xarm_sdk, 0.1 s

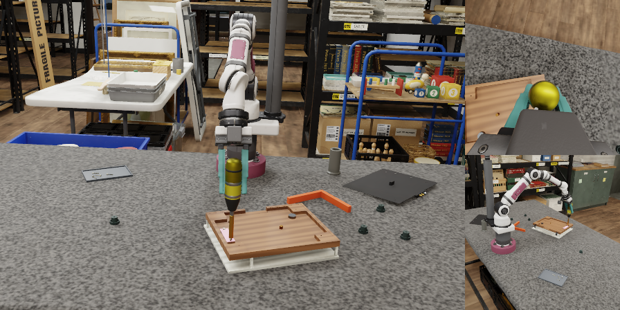R 589 -5 179, 46 5 -89, 10 -99 0, 37. Camera 1596 27 608, -94 -3 -33, -5 100 4
arm.set_servo_cartesian([589.0, -4.8, 179.1, 179.9, -27.3, 5.9])
arm.set_gripper_position(388)

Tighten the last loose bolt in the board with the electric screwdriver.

arm.set_servo_cartesian([587.8, -5.1, 179.1, 179.9, -27.3, 5.9])
arm.set_gripper_position(5)
